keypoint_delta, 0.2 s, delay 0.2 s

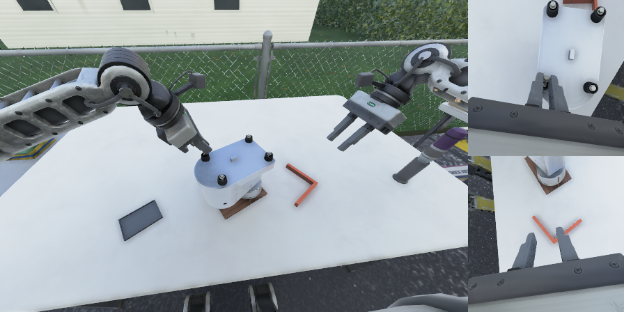R 284 274 330, -48 87 -12, -23 0 97, 34. L -73 263 297, 39 88 27, 45 7 -89, 11. Base. Head -7 45. Camera 497, 0 71 71, 100 0 0

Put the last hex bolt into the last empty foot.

R500500500500500500500500500 L501509501495498510505500491 B500500500 E500500
